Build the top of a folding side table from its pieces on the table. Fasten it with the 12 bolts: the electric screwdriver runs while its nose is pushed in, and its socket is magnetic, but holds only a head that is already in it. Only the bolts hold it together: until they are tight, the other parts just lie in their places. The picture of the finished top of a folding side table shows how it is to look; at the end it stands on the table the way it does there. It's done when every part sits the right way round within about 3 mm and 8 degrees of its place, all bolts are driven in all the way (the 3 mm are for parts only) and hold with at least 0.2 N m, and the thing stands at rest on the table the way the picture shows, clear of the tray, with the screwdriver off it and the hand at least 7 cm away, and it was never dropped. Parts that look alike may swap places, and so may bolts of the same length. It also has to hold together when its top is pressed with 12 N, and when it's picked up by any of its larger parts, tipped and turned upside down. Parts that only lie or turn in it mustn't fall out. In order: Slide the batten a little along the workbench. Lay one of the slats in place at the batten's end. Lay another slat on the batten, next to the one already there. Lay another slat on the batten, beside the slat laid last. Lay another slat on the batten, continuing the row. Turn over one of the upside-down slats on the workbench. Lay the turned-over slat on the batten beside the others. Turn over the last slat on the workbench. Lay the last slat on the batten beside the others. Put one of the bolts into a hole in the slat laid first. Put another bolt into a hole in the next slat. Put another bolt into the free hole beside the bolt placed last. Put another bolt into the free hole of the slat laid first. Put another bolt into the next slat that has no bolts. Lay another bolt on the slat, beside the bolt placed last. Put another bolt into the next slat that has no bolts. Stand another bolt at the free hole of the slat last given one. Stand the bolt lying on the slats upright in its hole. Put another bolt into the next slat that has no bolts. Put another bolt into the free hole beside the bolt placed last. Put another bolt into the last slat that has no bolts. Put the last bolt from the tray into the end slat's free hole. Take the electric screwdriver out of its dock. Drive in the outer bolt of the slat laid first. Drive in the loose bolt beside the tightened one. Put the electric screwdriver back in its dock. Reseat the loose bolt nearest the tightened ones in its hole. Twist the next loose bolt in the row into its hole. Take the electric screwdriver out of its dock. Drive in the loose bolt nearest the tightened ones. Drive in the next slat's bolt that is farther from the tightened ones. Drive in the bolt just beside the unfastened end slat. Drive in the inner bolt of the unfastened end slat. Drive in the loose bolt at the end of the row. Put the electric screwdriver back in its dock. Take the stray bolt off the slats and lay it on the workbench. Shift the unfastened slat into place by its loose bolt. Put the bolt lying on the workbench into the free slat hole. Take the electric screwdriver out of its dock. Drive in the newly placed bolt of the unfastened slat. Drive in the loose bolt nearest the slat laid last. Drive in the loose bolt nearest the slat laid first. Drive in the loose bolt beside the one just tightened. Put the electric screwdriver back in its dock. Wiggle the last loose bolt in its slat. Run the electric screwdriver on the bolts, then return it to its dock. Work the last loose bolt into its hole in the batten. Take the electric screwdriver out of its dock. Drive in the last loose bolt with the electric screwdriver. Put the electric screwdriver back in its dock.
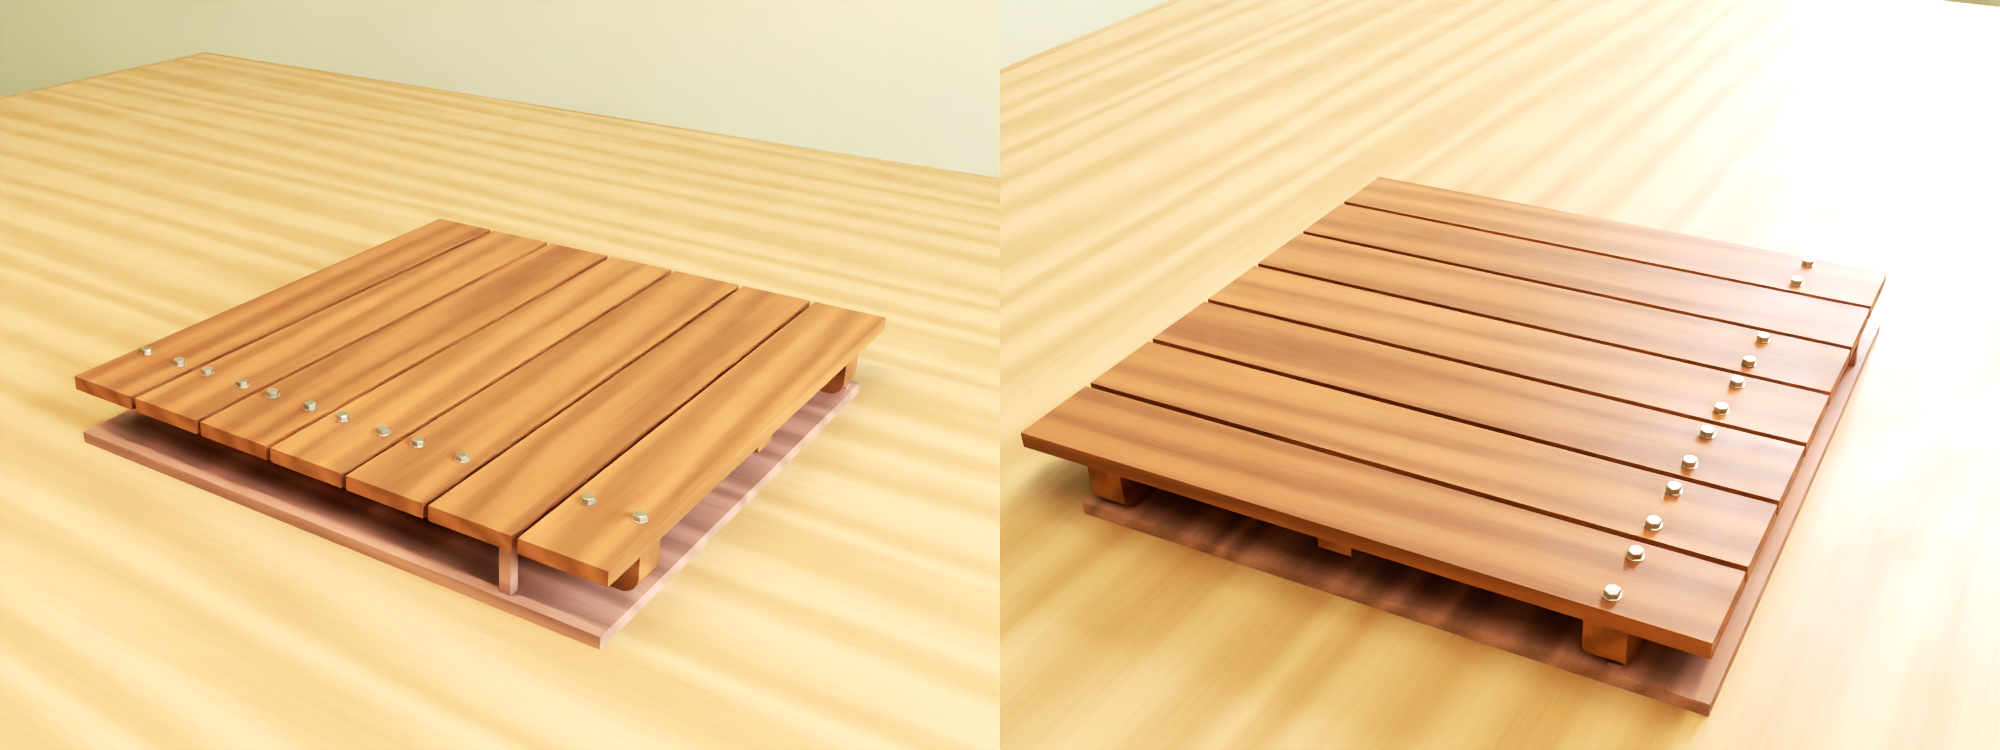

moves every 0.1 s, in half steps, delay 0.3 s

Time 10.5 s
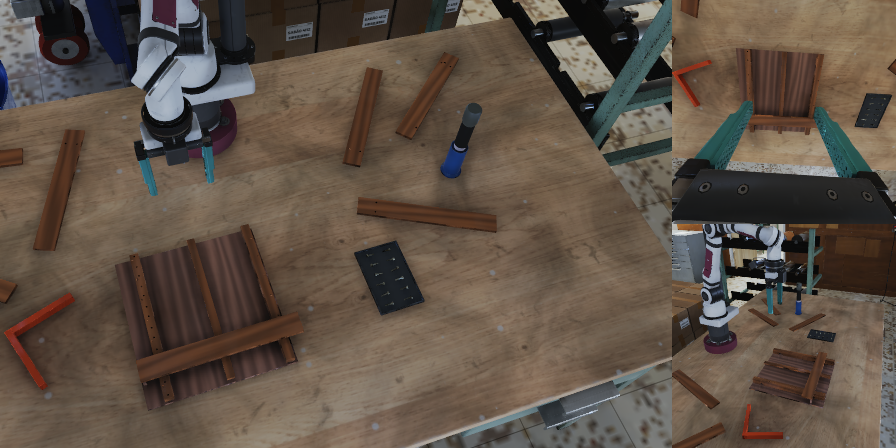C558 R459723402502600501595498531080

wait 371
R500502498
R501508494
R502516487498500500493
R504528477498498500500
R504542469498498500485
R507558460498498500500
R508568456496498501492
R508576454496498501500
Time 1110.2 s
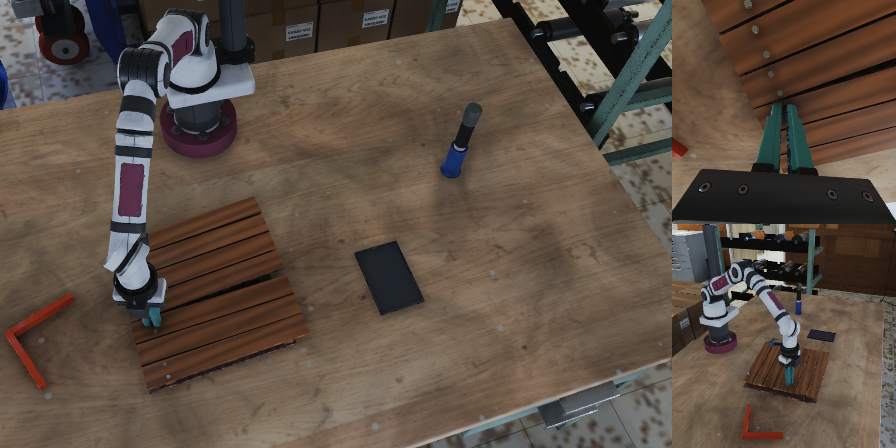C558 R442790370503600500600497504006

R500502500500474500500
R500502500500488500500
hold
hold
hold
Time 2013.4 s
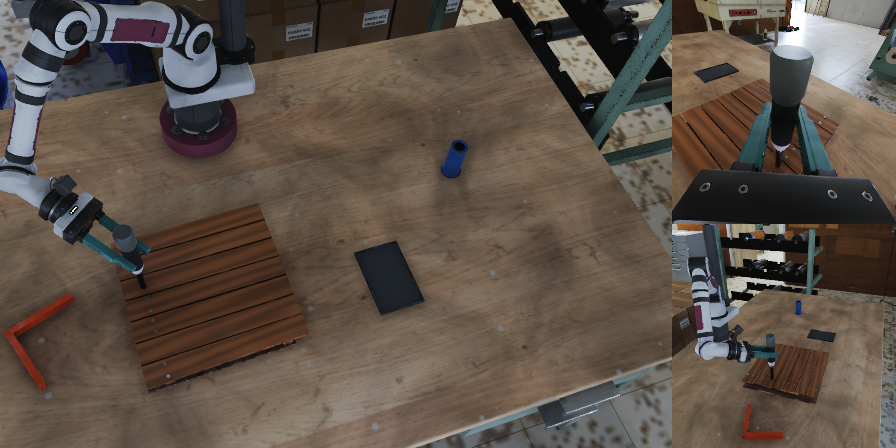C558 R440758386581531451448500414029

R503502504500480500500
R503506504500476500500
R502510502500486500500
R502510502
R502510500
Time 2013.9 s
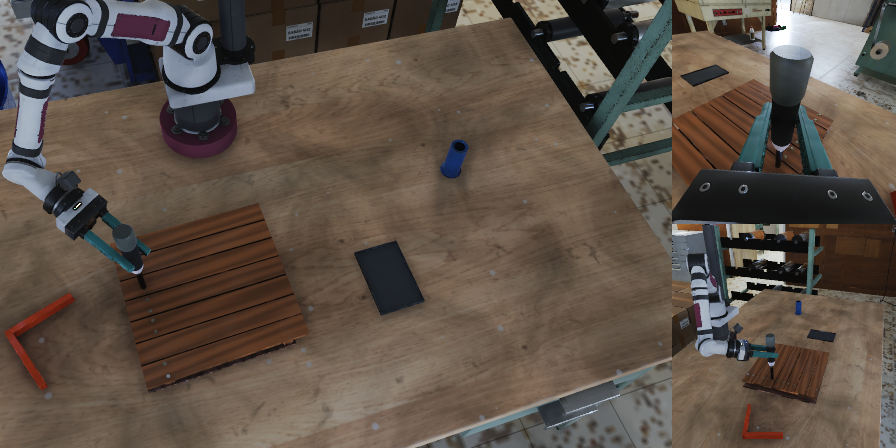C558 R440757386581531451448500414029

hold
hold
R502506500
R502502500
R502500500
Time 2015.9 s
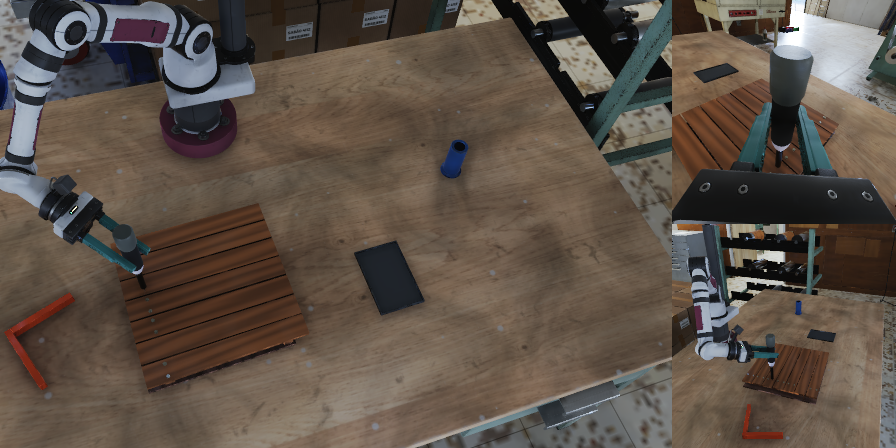C558 R440758386582531452450500413029

hold
hold
hold
hold
hold
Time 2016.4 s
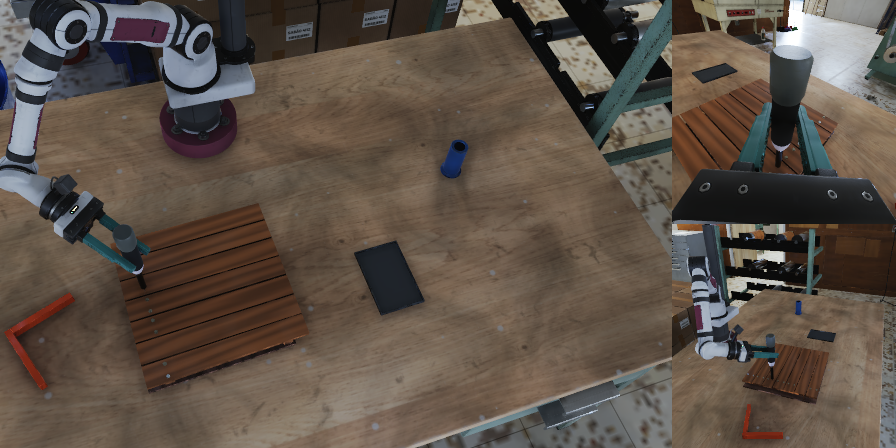C558 R440758386582531452450500414029

hold
hold
hold
hold
hold
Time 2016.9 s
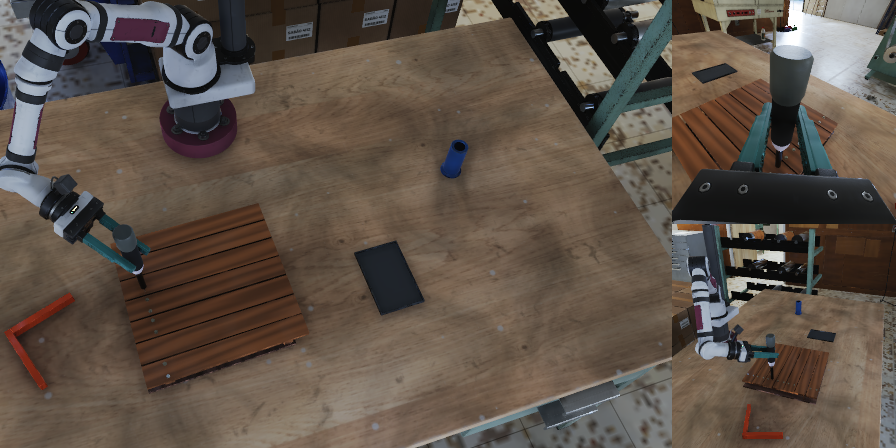C558 R440758386582531452450500414029

hold
hold
hold
hold
hold
hold
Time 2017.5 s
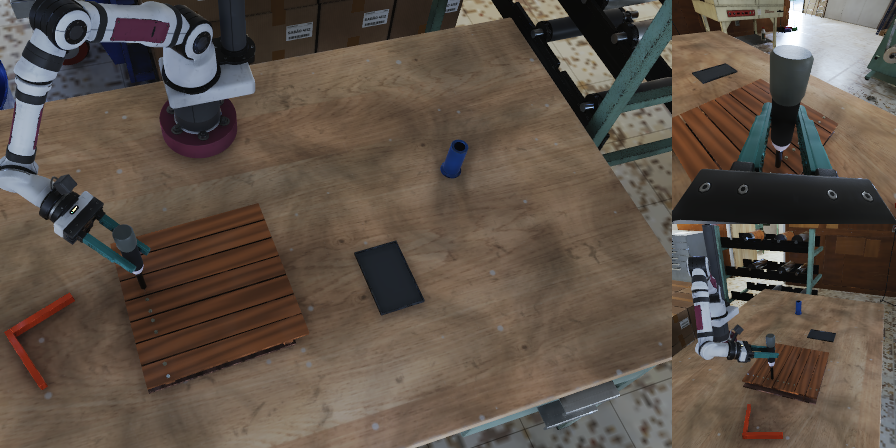C558 R440758386582531452450500414029

hold
hold
hold
hold
hold
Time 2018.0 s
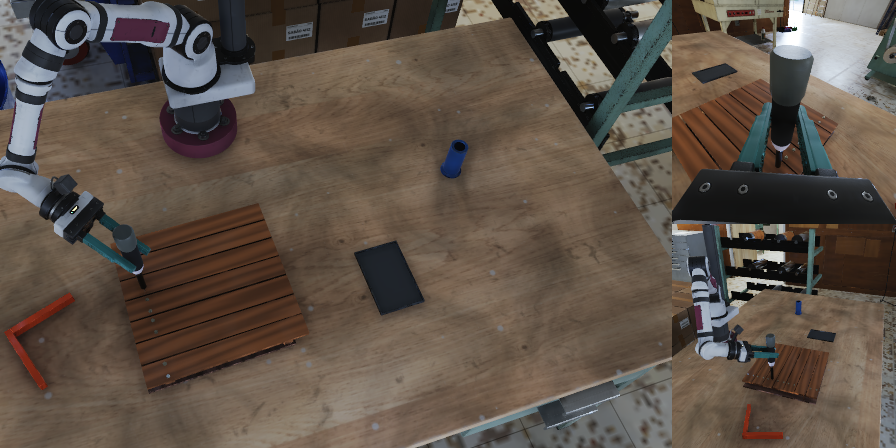C558 R440758386582531452450500414029

hold
hold
hold
hold
hold
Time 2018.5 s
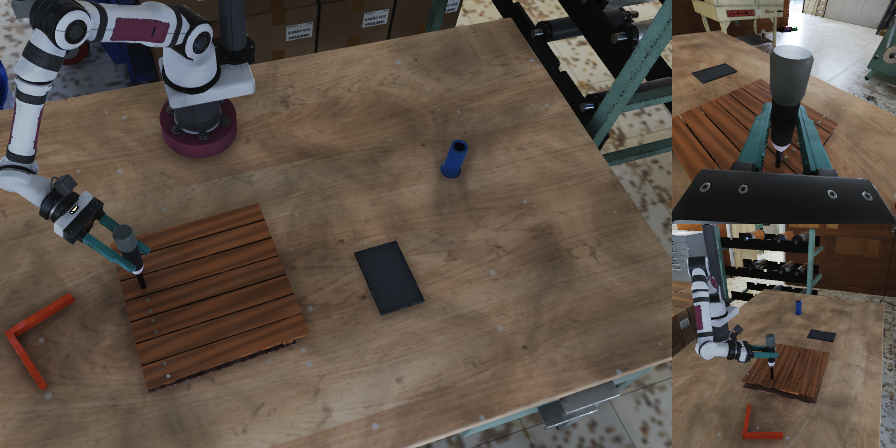C558 R440758386582531452450500414029

hold
hold
hold
hold
hold
hold
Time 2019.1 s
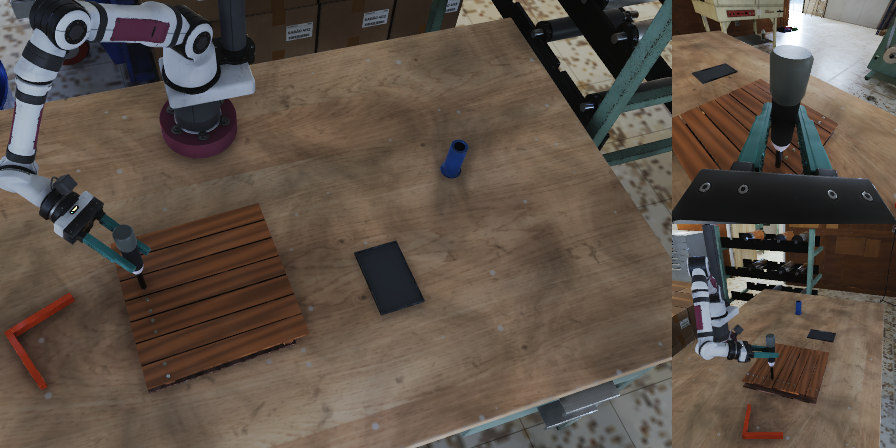C558 R440758386582531452450500414029

hold
hold
hold
hold
hold
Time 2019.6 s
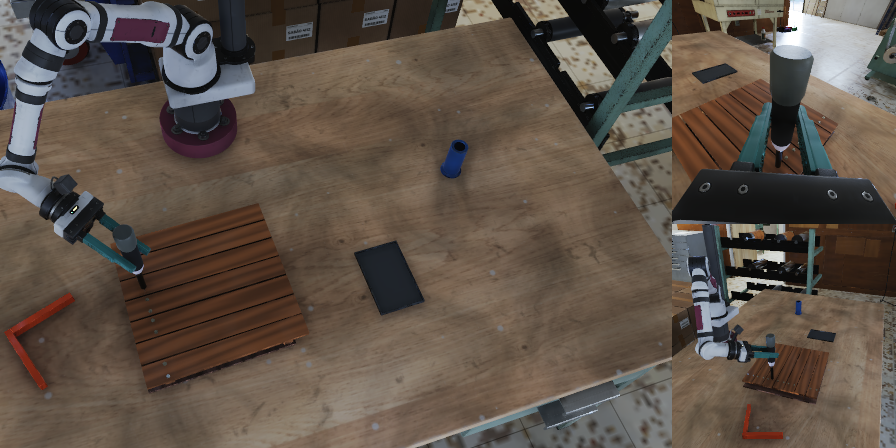C558 R440758386582531452450500414029

hold
hold
hold
hold
hold
hold
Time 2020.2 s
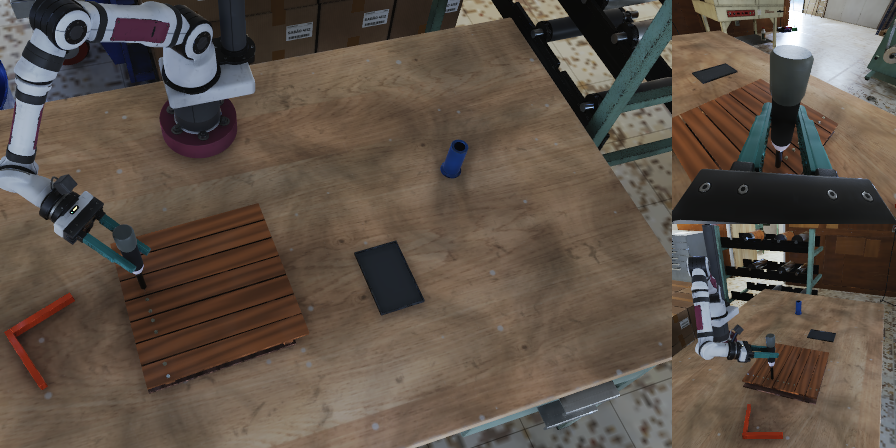C558 R440758386582531452450500414029

hold
hold
hold
hold
hold
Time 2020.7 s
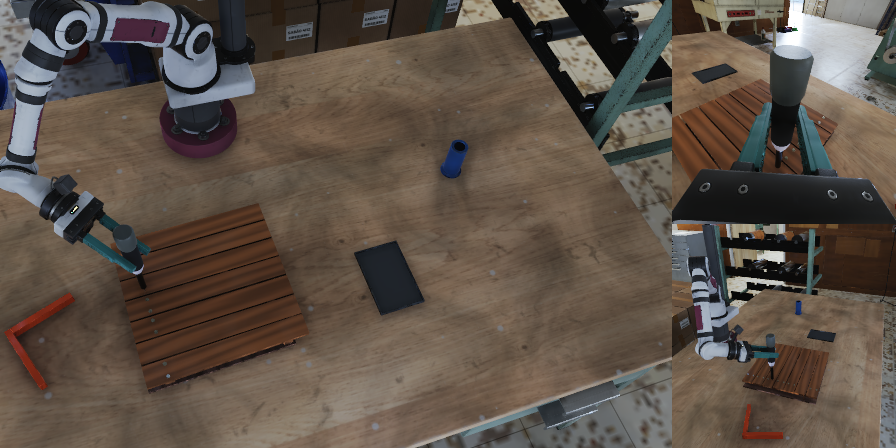C558 R440758386582530452450500414029

R500506502500498502500
R500510502500496502500
R500510502
R500510500
hold
